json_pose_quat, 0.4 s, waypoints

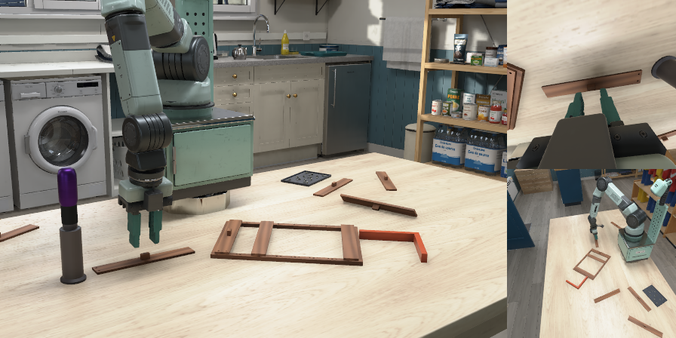R 277 -290 810, -14 1 -99, -6 -100 0, 33. Camera 1345 -840 1243, -77 59 -24, 61 79 1
{"arm": {"position": [0.277, -0.290, 0.810], "rotation": [0.002, -0.997, 0.029, 0.068], "gripper": 0.033}}

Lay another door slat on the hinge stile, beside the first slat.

{"arm": {"position": [0.278, -0.291, 0.782], "rotation": [0.003, -0.997, 0.034, 0.068], "gripper": 0.029}}
